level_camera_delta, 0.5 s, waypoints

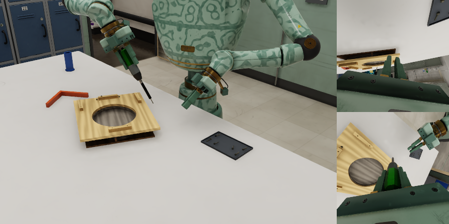R -133 418 1179, 48 85 -21, 83 -52 -21, 30. L 63 550 1116, -66 67 -35, 18 -31 -93, 10. Base. Camera 1402, 0 46 89, 100 0 0

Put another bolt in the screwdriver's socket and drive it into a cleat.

R384480522515500531485 L527516458530480479500 B500500500
